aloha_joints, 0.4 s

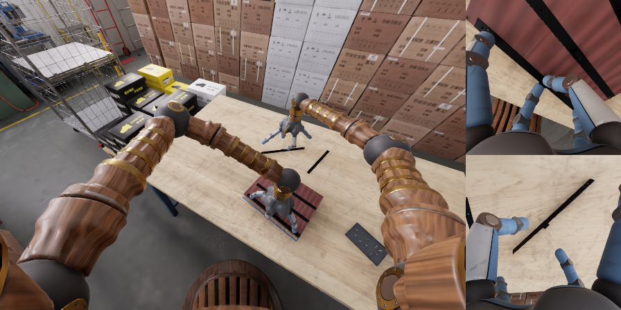R joints 37 74 -90 62 75 -82 18, 836 -328 90, 0 0 -100, 99 15 0, 80, tips 0 -50 179, 146 0 157, 0 50 179, -147 0 157. L joints -2 84 -114 108 76 -70 -108, 408 -182 66, 0 1 -100, 74 -67 0, 4, tips 0 12 179, 116 0 177, 0 -12 180, -115 0 177. Torso joints 353. Base. Head 0 50. Camera 115 -3 833, 64 0 -77, 0 -100 0
[-0.043, 1.463, -1.988, 1.880, 1.324, -1.216, -1.887, 0.02, 0.000, 0.012, 0.179, 0.116, 0.000, 0.177, 0.000, -0.012, 0.180, -0.115, 0.000, 0.177, 0.651, 1.283, -1.576, 1.088, 1.310, -1.431, 0.309, 0.41, 0.000, -0.050, 0.179, 0.146, 0.000, 0.157, 0.000, 0.050, 0.179, -0.147, 0.000, 0.157, 0.353, 0.000, 0.000, 0.000, 0.001, 0.874]

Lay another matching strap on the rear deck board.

[-0.043, 1.462, -1.989, 1.879, 1.323, -1.215, -1.888, 0.04, 0.000, 0.014, 0.178, 0.116, 0.000, 0.177, 0.000, -0.013, 0.180, -0.115, 0.000, 0.177, 0.651, 1.283, -1.576, 1.088, 1.310, -1.431, 0.309, 0.41, 0.000, -0.050, 0.179, 0.145, 0.000, 0.158, 0.000, 0.050, 0.179, -0.146, 0.000, 0.157, 0.353, 0.000, 0.000, 0.000, -0.002, 0.875]
